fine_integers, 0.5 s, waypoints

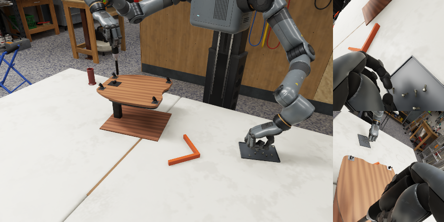R 582 -199 1102, -3 5 -100, 12 99 4, 19, tips 16 27 124, 25 64 124, 6 60 124, -14 43 56. L 438 459 799, 5 9 -99, -49 87 6, 0, tips 17 -35 107, 25 -58 109, 6 -44 75, -13 -40 67. Base. Camera 1197 638 1406, -64 -55 -54, -66 75 2
58188,-19928,110207,-1833,-31008,-706,1876,1636,2665,12357,2506,6401,12435,560,5980,12443,-1356,4276,5622,43832,45899,79937,-7689,29697,1202,0,1742,-3479,10721,2492,-5770,10864,560,-4393,7466,-1307,-3991,6691,0,0,0

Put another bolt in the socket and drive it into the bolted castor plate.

58319,-19898,109900,-1843,-30967,-599,391,2136,6264,10957,2305,3993,11355,560,4882,11929,-1345,4279,5615,43806,45908,79951,-7687,29695,1199,0,1777,-3488,10720,2526,-5774,10862,560,-4401,7454,-1324,-3990,6702,-7,0,4
